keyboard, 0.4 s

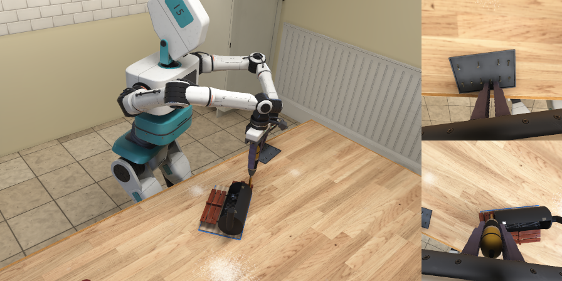R 218 896 1214, 0 100 0, -48 0 -88, 36. L 298 1072 1569, -14 98 11, -61 0 -79, 10. Base. Camera 1094, 3 55 83, 100 -6 0

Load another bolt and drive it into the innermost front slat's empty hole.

R> x10 L> d1 f6 w1
